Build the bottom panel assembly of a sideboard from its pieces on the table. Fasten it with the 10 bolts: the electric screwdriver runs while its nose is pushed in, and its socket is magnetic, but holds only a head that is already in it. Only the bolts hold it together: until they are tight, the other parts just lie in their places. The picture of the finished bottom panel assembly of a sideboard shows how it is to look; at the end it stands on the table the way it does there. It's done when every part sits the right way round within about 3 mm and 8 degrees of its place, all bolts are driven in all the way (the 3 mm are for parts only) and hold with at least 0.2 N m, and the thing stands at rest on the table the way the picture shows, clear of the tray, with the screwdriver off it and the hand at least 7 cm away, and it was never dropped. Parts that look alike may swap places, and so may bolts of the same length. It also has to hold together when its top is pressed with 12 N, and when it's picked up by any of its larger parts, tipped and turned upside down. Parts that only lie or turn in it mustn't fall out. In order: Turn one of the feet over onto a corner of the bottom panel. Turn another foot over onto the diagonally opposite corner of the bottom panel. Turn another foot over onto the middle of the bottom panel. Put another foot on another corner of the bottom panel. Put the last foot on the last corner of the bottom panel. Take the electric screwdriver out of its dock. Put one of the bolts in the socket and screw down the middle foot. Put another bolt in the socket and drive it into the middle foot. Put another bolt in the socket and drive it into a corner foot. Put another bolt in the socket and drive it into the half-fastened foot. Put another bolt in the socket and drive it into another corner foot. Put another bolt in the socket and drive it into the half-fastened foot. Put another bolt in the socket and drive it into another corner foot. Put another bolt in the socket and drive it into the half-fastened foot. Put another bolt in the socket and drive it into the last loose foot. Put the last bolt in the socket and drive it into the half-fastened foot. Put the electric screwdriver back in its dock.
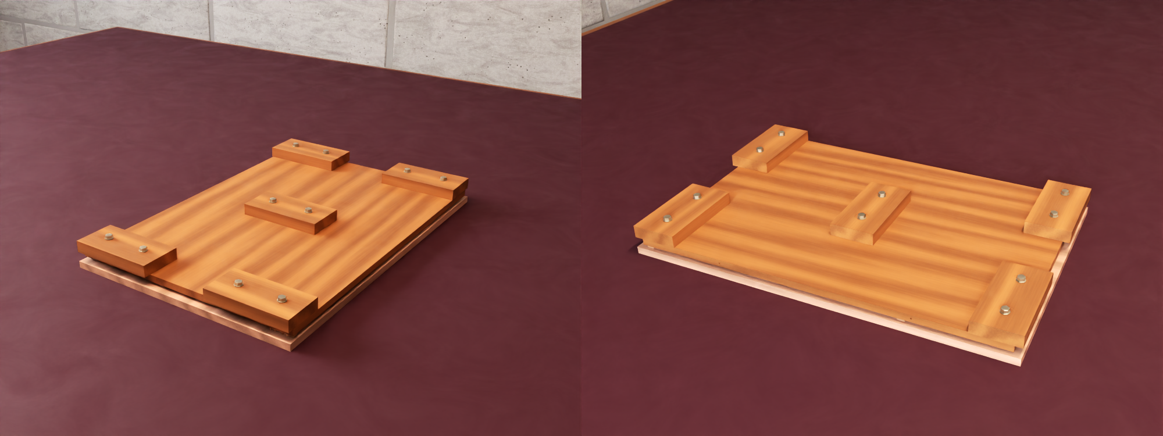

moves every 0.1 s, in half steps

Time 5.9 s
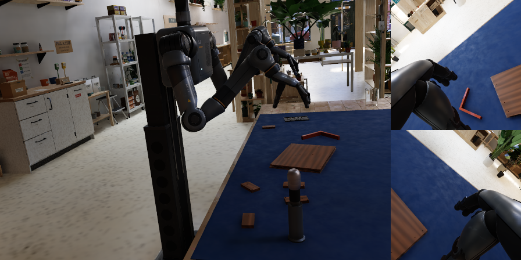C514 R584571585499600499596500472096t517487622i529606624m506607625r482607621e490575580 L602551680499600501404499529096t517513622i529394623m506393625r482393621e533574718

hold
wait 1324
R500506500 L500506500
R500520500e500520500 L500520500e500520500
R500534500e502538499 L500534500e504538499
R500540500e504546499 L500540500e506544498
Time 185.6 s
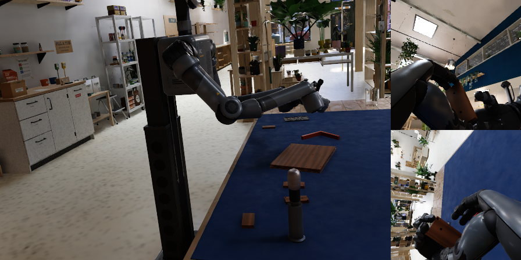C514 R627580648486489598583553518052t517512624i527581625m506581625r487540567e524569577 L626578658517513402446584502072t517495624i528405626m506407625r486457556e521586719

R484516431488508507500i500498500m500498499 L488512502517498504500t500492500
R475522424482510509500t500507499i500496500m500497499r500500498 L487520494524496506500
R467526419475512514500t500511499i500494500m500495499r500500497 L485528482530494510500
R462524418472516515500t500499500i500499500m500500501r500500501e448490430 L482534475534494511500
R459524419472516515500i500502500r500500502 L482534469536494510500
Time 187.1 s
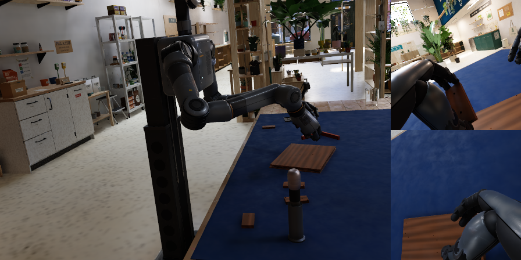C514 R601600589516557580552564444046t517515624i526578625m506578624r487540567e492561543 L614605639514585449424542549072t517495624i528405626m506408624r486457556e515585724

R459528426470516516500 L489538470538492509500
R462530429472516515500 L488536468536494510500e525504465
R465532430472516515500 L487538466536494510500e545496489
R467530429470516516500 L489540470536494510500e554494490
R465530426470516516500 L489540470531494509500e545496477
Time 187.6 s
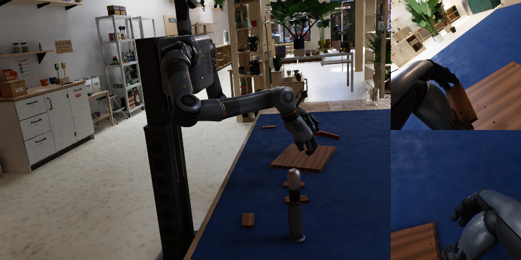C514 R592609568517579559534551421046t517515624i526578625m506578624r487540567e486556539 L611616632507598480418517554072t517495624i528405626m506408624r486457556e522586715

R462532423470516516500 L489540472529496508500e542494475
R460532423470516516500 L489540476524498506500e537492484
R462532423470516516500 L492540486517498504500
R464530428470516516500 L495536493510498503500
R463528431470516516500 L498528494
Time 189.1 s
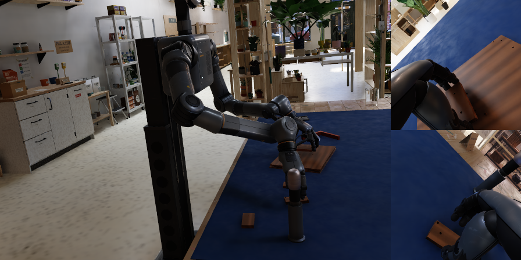C514 R571633524499600501495501400046t517515624i526578625m506578624r487540567e487557539 L608630627501600500415501553072t517495624i528405626m506408624r486457556e529585709

hold
hold
hold
hold
hold
hold
hold
hold
hold
hold
hold
hold
hold
Lm500509500
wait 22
Lt499491500
hold
hold
Lt500491500
hold
hold
hold
hold
hold
hold
hold
hold
hold
hold
hold
Lt501491500
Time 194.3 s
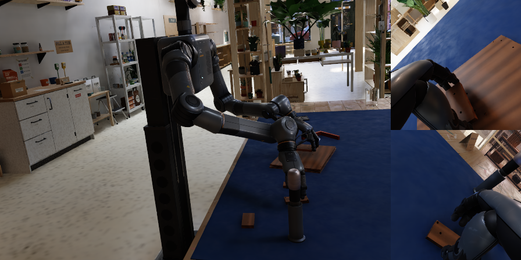C514 R571633524499600501495501400046t517515624i526578625m506578624r487540567e487557539 L608630627501600500415501553072t517495624i528405626m506408625r486457556e529585709

hold
hold
Lt500491500
hold
hold
hold
hold
Lt499491500
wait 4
L501500497
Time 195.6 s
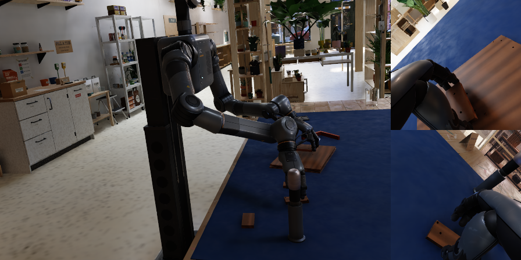C514 R571633524499600501495501400046t517515624i526578625m506578624r487540567e487557539 L608630627501600500415501553072t517495624i528405626m506408625r486457556e529585709

L500502496
L500504494t500491500e511498506
L498506494
L498506494498502501500
L497506493e505498502
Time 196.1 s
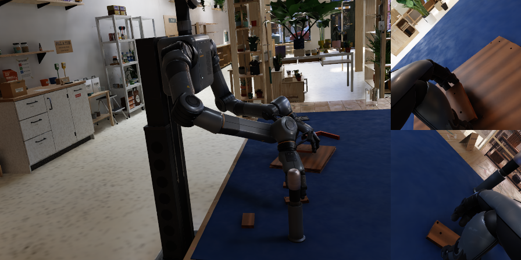C514 R572633524499600501495501400046t517515624i526578625m506578624r487540567e487557539 L608631625501600499416501554072t517495624i528405626m506408625r486457556e531585710

L497508493
L497508493e510496505
L496506491
L498506494
L497508497
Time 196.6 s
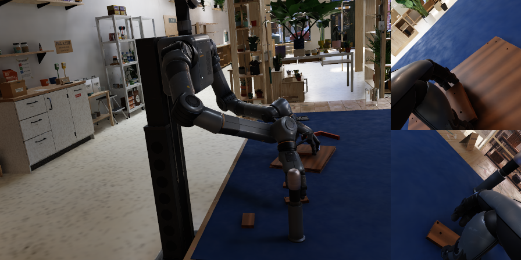C514 R571633524499600501495501400046t517515624i526578625m506578624r487540567e487557539 L608633623501600499416501554072t517495624i528405626m506408625r486457556e532584710

L497506499499500498500
L498506501
L501504502
L501504502
L501506502
L500500500
hold
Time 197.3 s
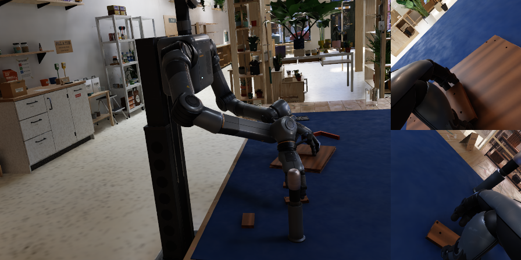C514 R571633524499600501495501400046t517515624i526578625m506578624r487540567e487557539 L607634623502600499416502554072t517495624i528405626m506408625r486457556e532584710

hold
hold
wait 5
Lt500493500m500507499
Lt500497500m500503500
Lt500501500m500499500
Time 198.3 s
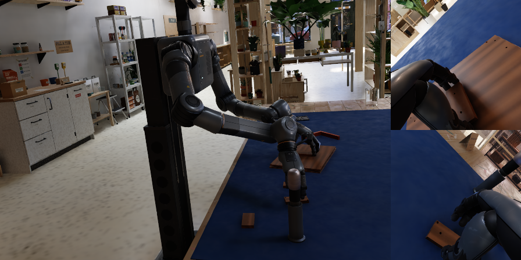C514 R571633524499600501495501400046t517515624i526578625m506578624r487540567e487557539 L607634623502600499416502554073t517495623i528405626m506408625r486457556e532584710

Lt500501500i500498500m500499500
Lt500502500i500497500m500498500
Lt500502500i500497500m500498500
Lt500507500i500496499m500495500r500500501
Lt500510500i500495499r500501505
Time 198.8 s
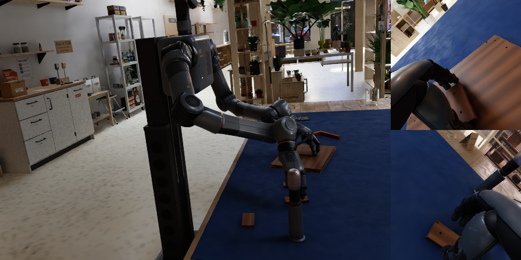C514 R571633524499600501495501400046t517515624i526578625m506578624r487540567e487557539 L607634623502600499416502554080t517499623i528401626m506404625r486457556e532584710

Lt500507500
Li500498499r500501505
Li500501500m500499500r500501505
Li500502500r500501505
Li500503500r500501504
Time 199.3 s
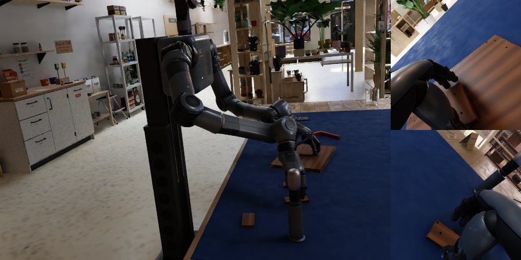C514 R571633524499600501495501400046t517515624i526578625m506578624r487540567e487557539 L607634623502600499416502554090t517506624i529399625m506401625r487459564e532584710

hold
hold
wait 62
L500500500501500502500
L502500499
L503500497503500503500
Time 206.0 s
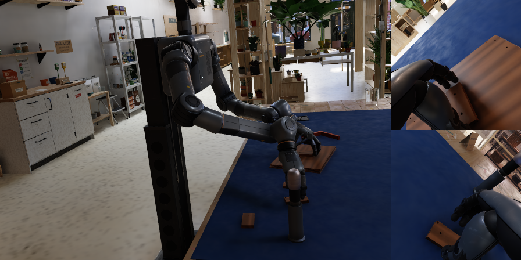C514 R571633524499600501495501400046t517515624i526578625m506578624r487540567e487557539 L608634623501600499416501554089t517506624i528401625m506400625r487460566e532584710

L503502497
L501504497503500501500
L502506499
L500500500500500500500
hold
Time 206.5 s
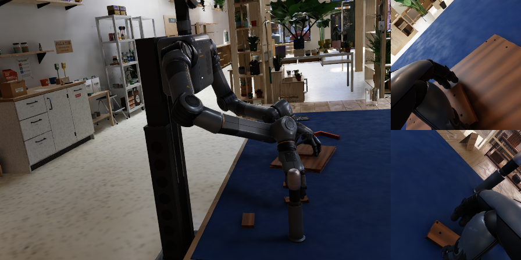C514 R571633524499600501495501400046t517515624i526578625m506578624r487540567e487557539 L608634623500600501416500554089t517506624i528401625m506401625r487460566e533584708

hold
hold
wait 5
L500500500501500502500t500498500i500503500m500502500
Lt500495500i499506500m500505500
Lt500495500
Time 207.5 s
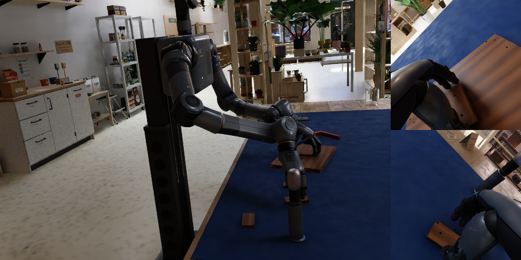C514 R571633524499600501495501400046t517515624i526578625m506578624r487540567e487557539 L608634623500600501416499554082t517502624i528406625m506403625r487460566e534584708

Lt500495500i499505500m500505500
Lt500495500i499505500m500505500
Lt499500500i499506500m500505500
Li499505500m500505500
Lt500501500i500501500m500505500
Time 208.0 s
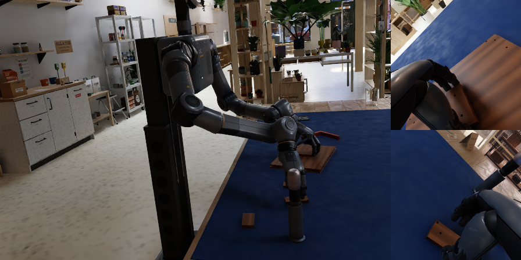C514 R571633524499600501495501400046t517515624i526578625m506578624r487540567e487557539 L608634623500600501416499554074t517501623i527411625m506410624r487460566e534584708

Li500499500m500505500
L501502502m500505500
Lt500498500i500501500m500501500
Lt500494501i500504500m500502500
Lt500489501i500506500m500503500r500500497
Lt500488501i500506500m500505500
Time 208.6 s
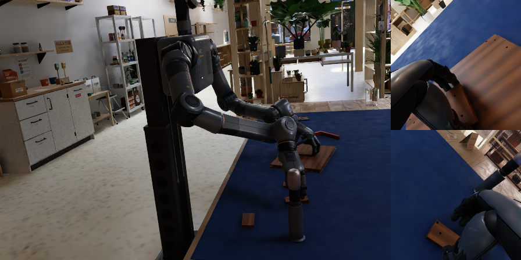C514 R571633524499600501495501400046t517515624i526578625m506578624r487540567e487557539 L608634623500600501416499554072t517500624i527412624m506411624r487460566e534584708

Lr500500497
Lt500489501i500506501m500506500r500500497
Lr500500497
Lr500500497
Lr500500497
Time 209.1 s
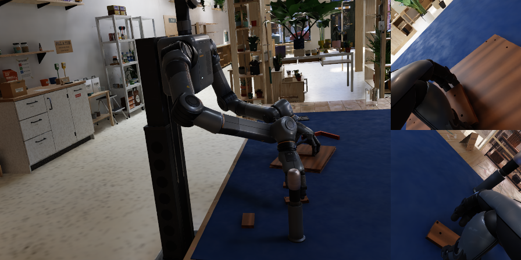C514 R571633524499600501495501400046t517515624i526578625m506578624r487540567e487557539 L608634623500600501416499554071t517499624i527412625m506412625r487460561e534584708

hold
Lr500499498
Lr500499498
hold
Lr500499499e464510469
hold
